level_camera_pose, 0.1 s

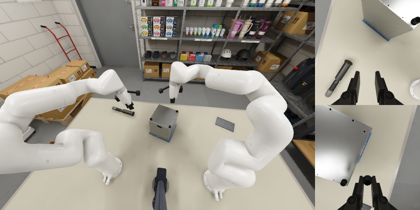R 115 554 577, 0 100 -1, 2 1 100, 15. L -195 559 522, 25 97 6, 22 0 -98, 30. Camera 1568, 0 73 68, 100 0 0
R529639394500600499502501600015 L451640381525597506522500402030

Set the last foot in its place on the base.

R517638394500600500495500600009 L451640380
